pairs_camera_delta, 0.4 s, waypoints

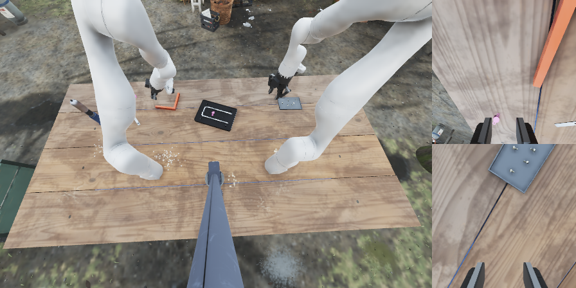R 317 -275 782, 0 36 93, 54 78 -30, 42. L -372 -305 856, -52 6 85, -6 99 -11, 27. Camera 800, 0 -36 -93

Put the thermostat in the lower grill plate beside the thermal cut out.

L: position x=-140 y=-23 z=+63 rotation rx=-10.3 ry=-9.4 rz=+25.3
